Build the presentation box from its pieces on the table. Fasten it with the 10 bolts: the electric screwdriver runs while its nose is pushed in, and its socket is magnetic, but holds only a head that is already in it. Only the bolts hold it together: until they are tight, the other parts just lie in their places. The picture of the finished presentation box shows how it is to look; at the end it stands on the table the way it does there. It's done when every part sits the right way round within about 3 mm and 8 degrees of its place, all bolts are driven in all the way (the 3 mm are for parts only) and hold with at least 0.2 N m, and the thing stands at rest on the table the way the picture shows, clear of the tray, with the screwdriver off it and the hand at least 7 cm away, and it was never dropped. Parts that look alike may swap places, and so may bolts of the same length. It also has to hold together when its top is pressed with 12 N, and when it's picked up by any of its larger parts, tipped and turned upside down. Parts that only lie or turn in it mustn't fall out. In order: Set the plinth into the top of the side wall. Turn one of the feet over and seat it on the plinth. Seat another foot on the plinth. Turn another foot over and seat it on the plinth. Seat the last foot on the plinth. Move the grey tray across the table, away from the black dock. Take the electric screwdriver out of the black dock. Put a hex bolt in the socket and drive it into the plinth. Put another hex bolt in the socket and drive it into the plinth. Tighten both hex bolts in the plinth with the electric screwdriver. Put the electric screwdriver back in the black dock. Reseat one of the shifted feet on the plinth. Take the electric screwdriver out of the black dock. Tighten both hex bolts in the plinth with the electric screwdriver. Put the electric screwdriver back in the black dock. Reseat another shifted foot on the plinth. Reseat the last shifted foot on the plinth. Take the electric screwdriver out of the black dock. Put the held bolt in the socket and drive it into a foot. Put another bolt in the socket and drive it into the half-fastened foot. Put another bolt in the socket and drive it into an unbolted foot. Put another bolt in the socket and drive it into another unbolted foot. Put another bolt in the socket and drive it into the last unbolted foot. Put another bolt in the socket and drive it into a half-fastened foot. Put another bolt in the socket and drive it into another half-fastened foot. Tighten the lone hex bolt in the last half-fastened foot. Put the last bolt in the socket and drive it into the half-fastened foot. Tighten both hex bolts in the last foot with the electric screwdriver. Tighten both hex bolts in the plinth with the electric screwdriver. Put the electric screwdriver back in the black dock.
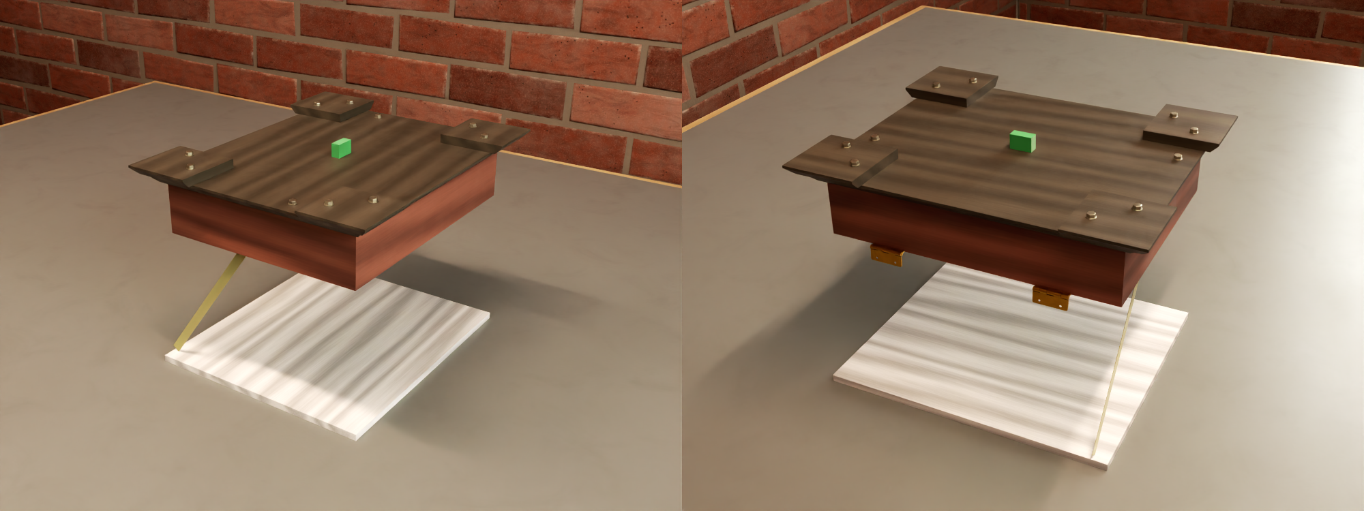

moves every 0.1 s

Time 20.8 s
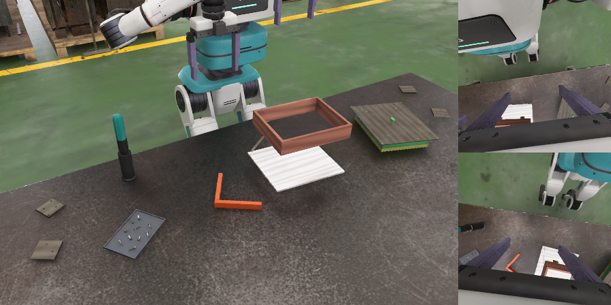C537 R490637532500600500588500548128e422602529 L556617595501600500588499548128e618571630

hold
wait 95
R500495500 L500495500
R500487500e500487500 L500487500e500487500
R500479500e499477500 L500479500e501477500
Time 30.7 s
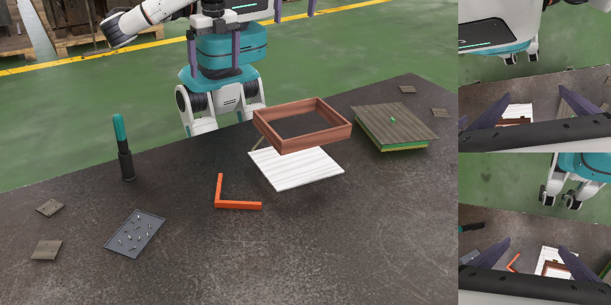C537 R490634532500600500588500548128e422600529 L556614595501600500588499548128e618569630

R500475500e499473500 L500475500e501473499
R500475500e500474500 L500475500e501473499
R500477500e500477500 L500477500e502475499
R500483500 L500483500e502481498
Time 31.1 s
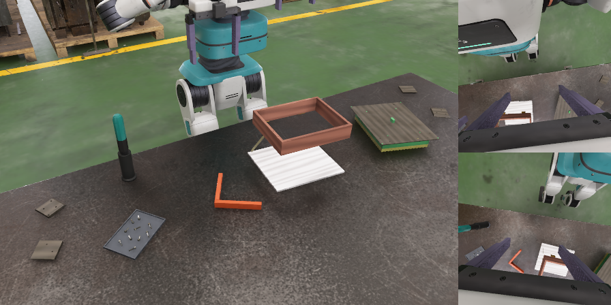C537 R490623532500600500588500548128e422588529 L556603595501600500588499548128e617558630

R500492500 L500492500
hold
R500500500
hold
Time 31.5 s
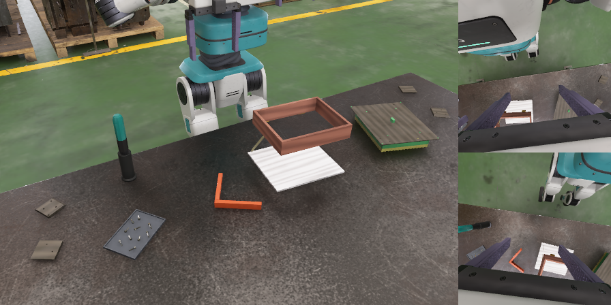C537 R490621532500600500588500548128e422586529 L556601595500600500588499548128e618556630

hold
hold
hold
R502500500 L501500501 B500500507
R506500500500498500500 L503500503500498500500 B500500518
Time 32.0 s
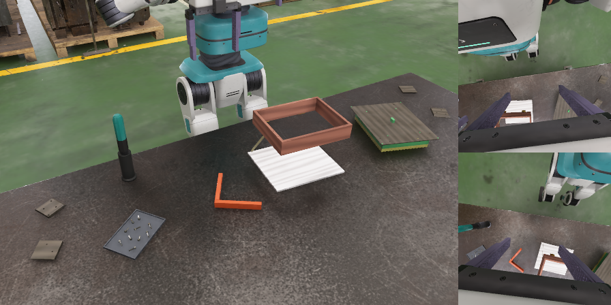C537 R490621532500600500587500549128e423586528 L556601595501600500587499549128e618556631

R513499500500496500500 L506500507500496500500 B500500531
R518499500500496500500 L508500511500495500500 B500500542
R520500501500495500500 L508499512500495500500 B500500552
R519500502500495500500 L506499511500496500500 B500500560
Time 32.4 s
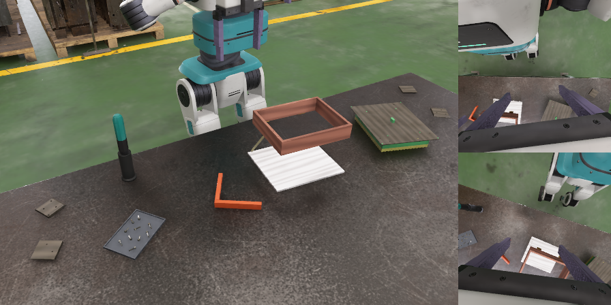C537 R511621533500600500576500564128e444586519 L564601608501600500577499564128e620557651

R516500503499496500500 L504500510500496500500 B500500567
R513500503499497500500 L504500509500496500500 B500500572
R510500503500497500500 L503500507 B500500574
R506500503 L501500505500499500500 B500500574
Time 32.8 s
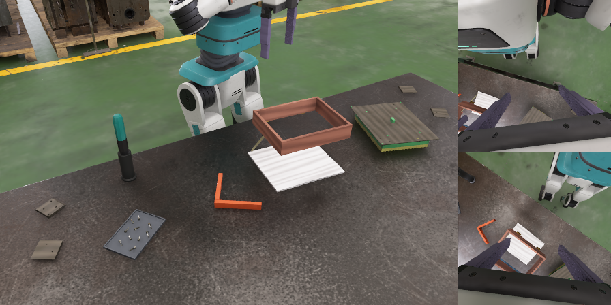C537 R540621541499600500556500583128e479585512 L571601627501600500557500582128e615557682

R502500501 B500500572
R499500499 L499499499 B500500568
R496500497500501499500 L499500496500501500500e500495497 B500500561
R492500495500502499500 L500500494500502500500 B500500552
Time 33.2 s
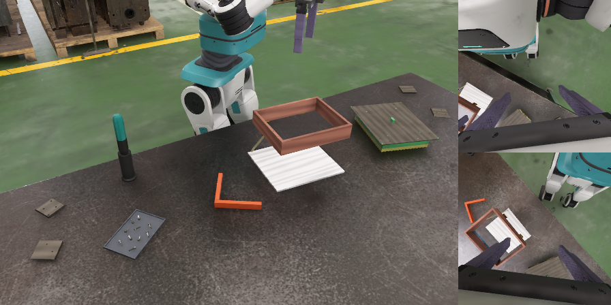C537 R560621552500600500538500593128e506585511 L572601643500600500538500592128e604557706

R489500493500503500500 L500500491500503500500 B500500542
R488500491500504500500 L500500489500504500500 B500500531
R487500489500505500500 L500500487500505500500 B500500519
R484500488500505500500 L500500486500505500500 B502500507
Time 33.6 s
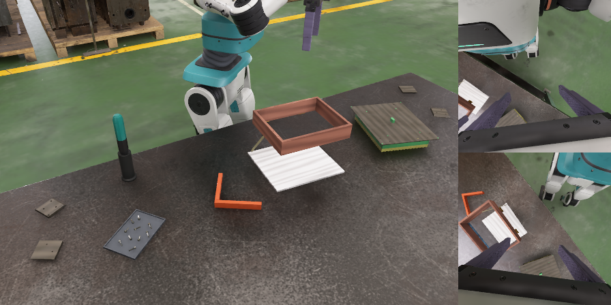C537 R564621555500600500534500594128e513585510 L572601647500600500534500594128e598556713

R484500488500505500500 L500500487500505500500 B511500501
R488500490500504500500 L501500489500504500500 B526500499
R496501494 L503501493 B539500499
R501502497501501501500 L504501496 B542500500
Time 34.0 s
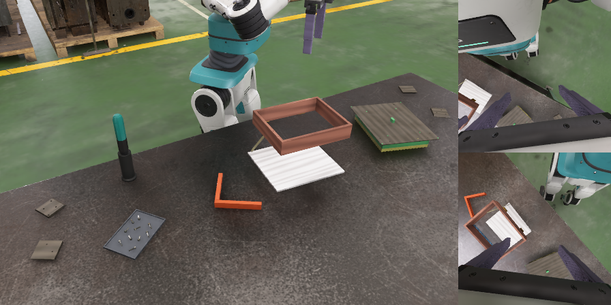C537 R567620547501600499539500592128e516586503 L581601638501600500540500592128e609556704

B535500500
B519500500
R496498501 B504500497
R494498500499501500500 L497499500500501499500 B498500490
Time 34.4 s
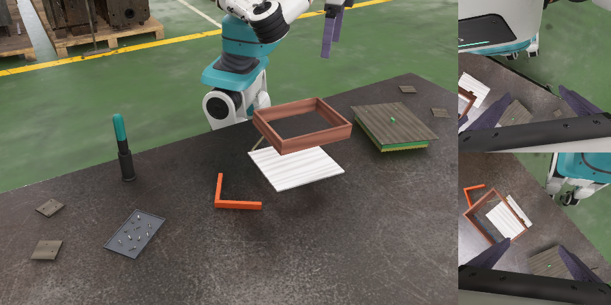C537 R577621543500600500540500592128e524586499 L591601633500600500540500592128e618556699

R492499496499502500500 L498499495500503500500 B498500480
R491501492500503500500 L501500490500504500500 B499500470
R488501491501504500500 L500501488500504500500 B500500461
R485500492500504500500 L498500489500504500500 B501500453
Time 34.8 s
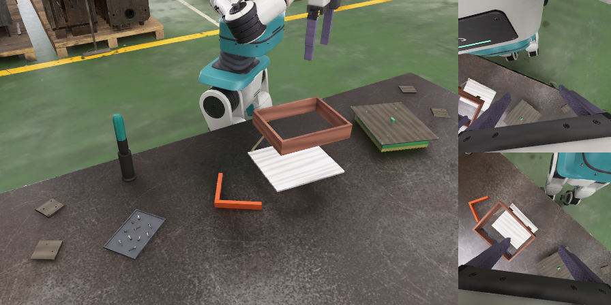C537 R564621536500600500552500586128e507586498 L589601624500600500552500585128e623555686

R486500493500504500500 L498500490500504500500 B501500445
R488500494500504500500 L498500491500503500500 B500500438
R488500496500503500500 L497500491500503500500 B500500432
R488500498500503500500 L497500493500503499500 B500500428
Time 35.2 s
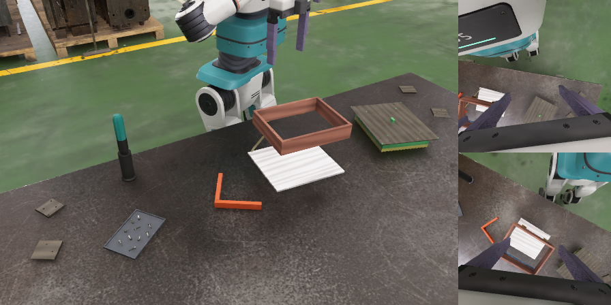C537 R538621527500600500571500571128e475586502 L584601606500600501571500570128e630555660

R490500498 L498500494500502499500 B500500424
R493500499500502501500 L498500495500502500500 B500500422
R495500500 L498500497 B500500421
R497500500500501500500 L499500499 B500500422
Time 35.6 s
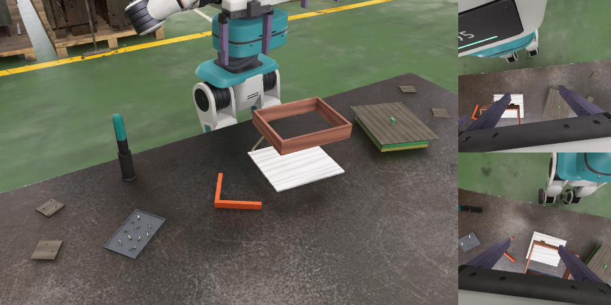C537 R509621524500600500587500549128e441586517 L574601588501600501587499549128e632555629

R499499500 B500500424
R502499500 L501500501 B500500427
R504500499500499500500 L502500502e502497505 B500500431
R506500499500498500500 L503500503500499500500 B500500437
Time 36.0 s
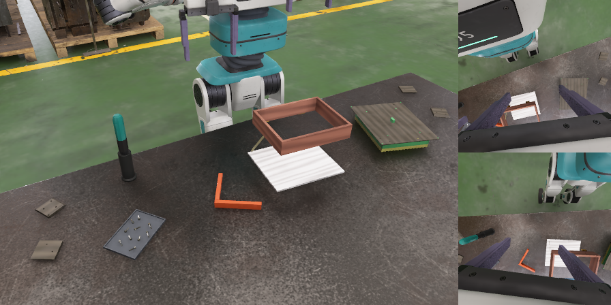C537 R484621528500600500596500528128e417586536 L562601575501600501596499528128e628555603

R508500498500498500500 L504500504500498500500 B500500443
R509500497500497501500 L506500504499497500500 B500500450
R511500496500497501500 L507500504499497500500 B500500459
R513500496500497500500 L508500505500496500500 B500500468
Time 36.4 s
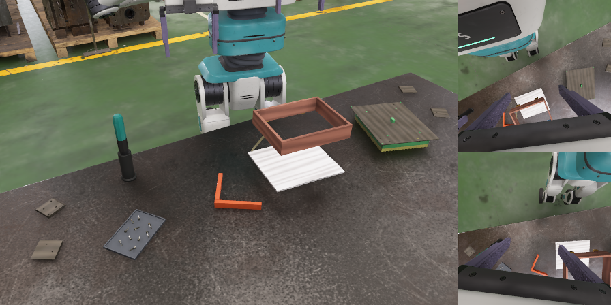C537 R472621532500600500599500517128e406586548 L555601570501600500599499516128e624554588

R514500495500496500500 L509500506501496500500 B500500477
R515500494500496500500 L509500506500496500500 B500500487
R515500494500496500500 L510500506500496500500
R514500495500496500500 L509500506500496500500
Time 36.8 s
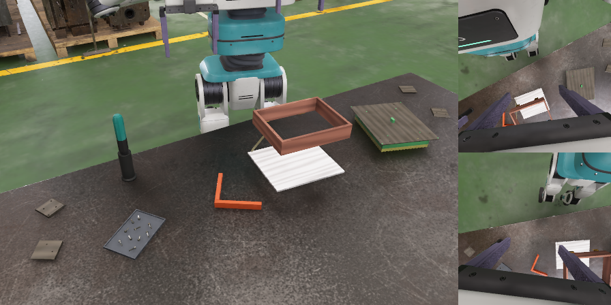C537 R473621531500600500598500518128e408586549 L556601570501600500598499518128e626555586

R510500496500497500500 L506500504500497500500
R505500498 L503500502
hold
R501500500 L500500501
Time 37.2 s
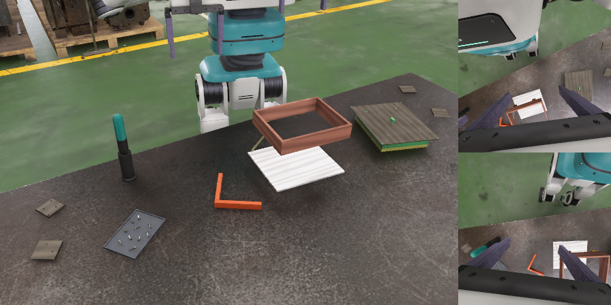C537 R476621530499600500598500521128e411586546 L558601572501600500598499521128e627556587

hold
hold
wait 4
L502502499500499500460
L506505498500497500460
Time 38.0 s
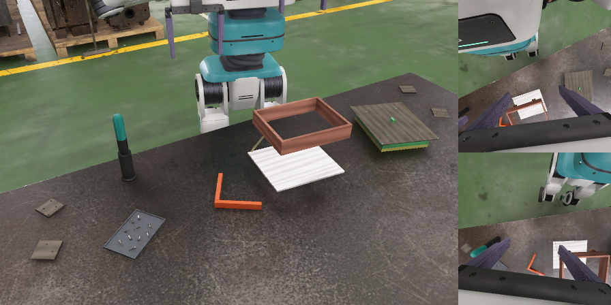C537 R476621530500600500598500521128e411586546 L558601572501600500598499521128e628556587

L512510497500494500460
L519517495500489500500
L527524494500486500460
L534527492500483500460
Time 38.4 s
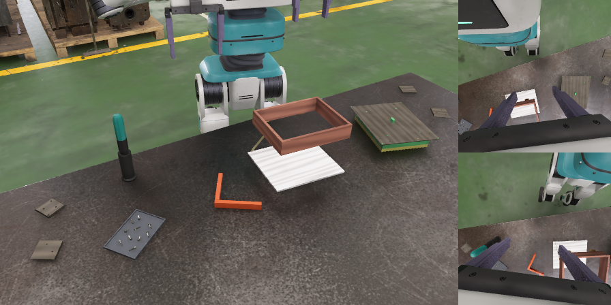C537 R476621530500600500598500521128e411586546 L566608570501600500593499536087e634562592

L537530492500482500460
L536532493500482500476
L535532493500482499500e519519528
L536531492500482499500
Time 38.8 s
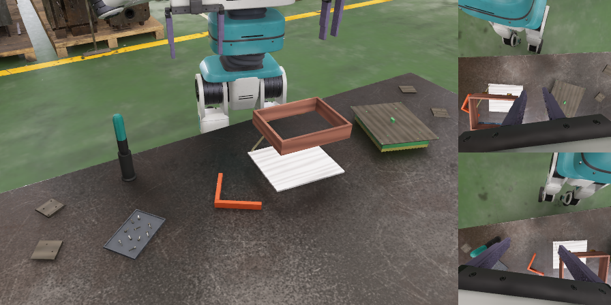C537 R477621530500600500598500521128e411586546 L582622566500600501580499560042e644572604

L536530490499482500500
L537531490499481500500
L537531491500481499500
L537531491500482499500
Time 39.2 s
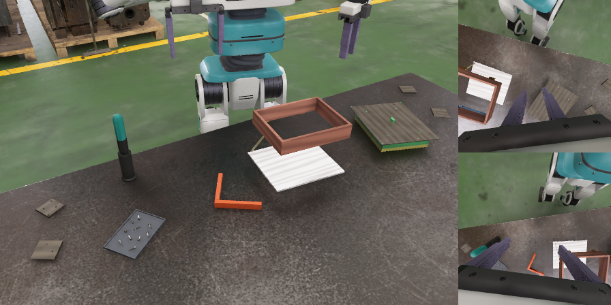C537 R477621530500600500598500521128e411586546 L599636562500600501559499581042e650580615

L535531491499482499500
L534531492499482499500
L534530492500482500500
L535529491500482500500
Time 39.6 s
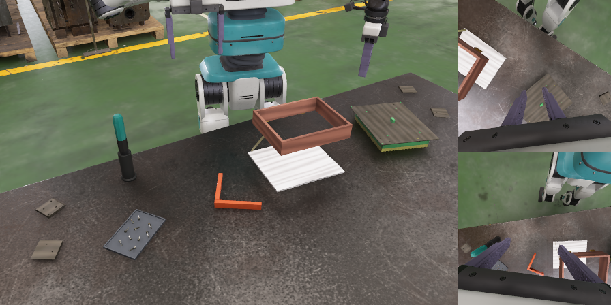C537 R476621530500600500598500521128e411586546 L614650559500600501535499594042e652586623

L535529491499481499500
L535528491499481499500e501503506
L535529491499482500500
L536531491499482500500
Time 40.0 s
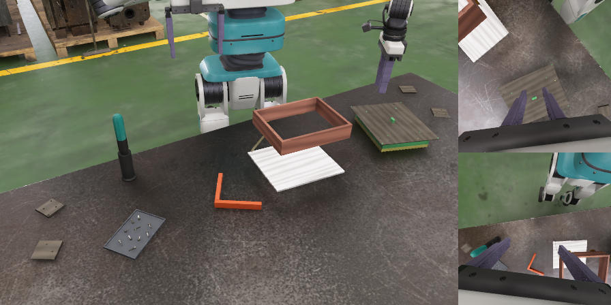C537 R477621530500600500598500521128e411586546 L630663554500600501507499600042e652588625

L533530493500484499500
L527526494500487499500
L519521495499491499500
L512514496499495500500
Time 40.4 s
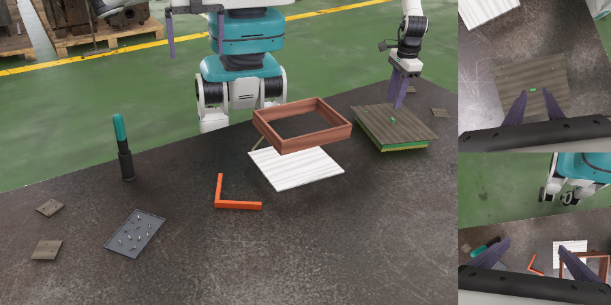C537 R476621530500600500598500521128e411586546 L642675552500600501486499599042e652591624

L506508498
hold
hold
hold
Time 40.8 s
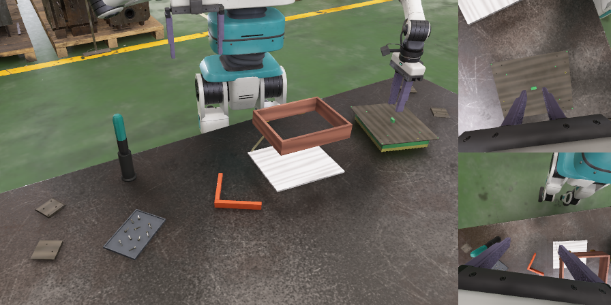C537 R476621530500600500598500521128e411586546 L643677551499600501485499599042e652591623

hold
hold
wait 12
L500500500500499500494
L500502500
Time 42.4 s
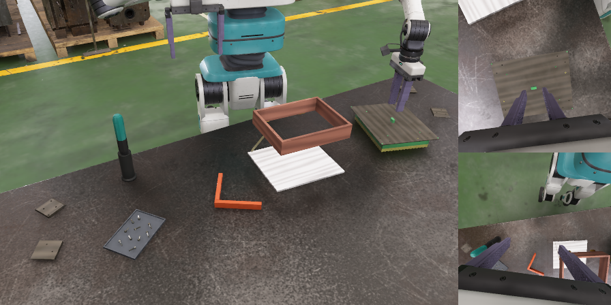C537 R476621530500600500598500521128e411586546 L643677551500600501484499599042e652591623

L500505500
L501510499500500500504
L502516498
L501519498500499499500
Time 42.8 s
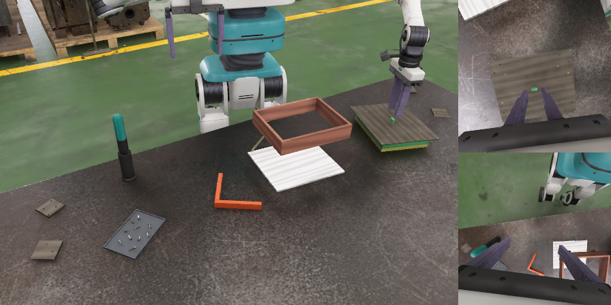C537 R476621530500600500598500521128e411586546 L644682551500600501484499599036e651593622

L500520500
L500517500
L500514500
L500509500
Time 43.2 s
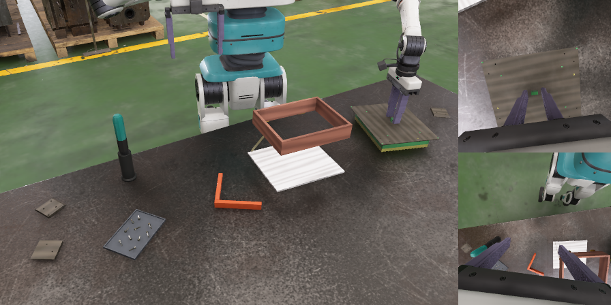C537 R477621530500600500598500521128e411586546 L644690551500600501483499599036e651595620

L500506501
L500503500
hold
hold
L500500500500500500477
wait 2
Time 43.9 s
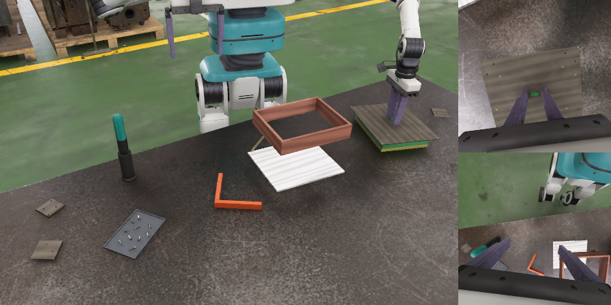C537 R476621530500600500598500521128e411586546 L644691551500600501483499599036e651595620

hold
hold
hold
hold
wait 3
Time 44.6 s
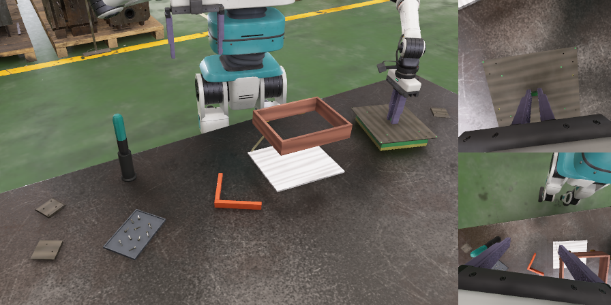C537 R477621530500600500598500521128e411586546 L644691551500600501483499599016e651595620

hold
hold
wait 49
R498501500 L500498500
R496502499 L500495500
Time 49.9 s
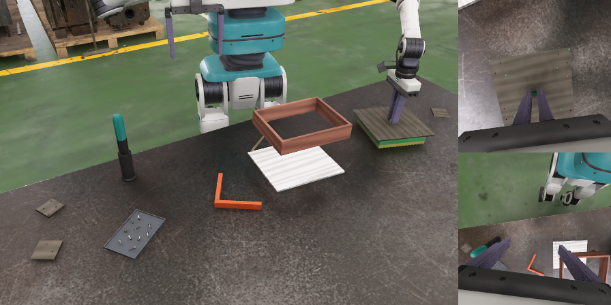C537 R476621530500600500598500521128e410586547 L644691551500600501483499599014e651595620

R491504498e490496508 L500489499
R485508497e484493513 L500483498499499500500
R479511495e479494518 L498477497499498500500
R474515494e477494523 L494473497500497500500e501495502
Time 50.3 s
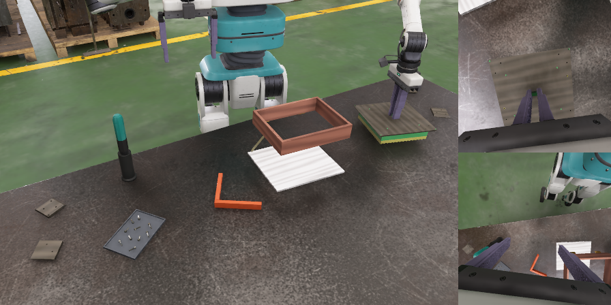C537 R470624529500600500598500521128e404584552 L644685550500600500481500598014e651592621

R470517495 L489469495500495500500
R467517495 L485466494500492500500
R465516495 L481464492500490500500
R465516495 L477465493500489500500
